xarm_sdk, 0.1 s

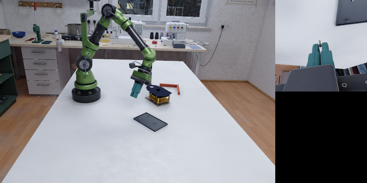R 277 -184 104, -36 -38 -85, 72 -70 0, 6. Camera 222 -1189 571, 7 91 -41, 100 -5 4
arm.set_servo_cartesian([276.9, -184.2, 104.2, 180.0, 31.5, 45.8])
arm.set_gripper_position(54)

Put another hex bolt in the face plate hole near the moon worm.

arm.set_servo_cartesian([265.8, -164.8, 112.5, 180.7, 37.4, 31.8])
arm.set_gripper_position(0)
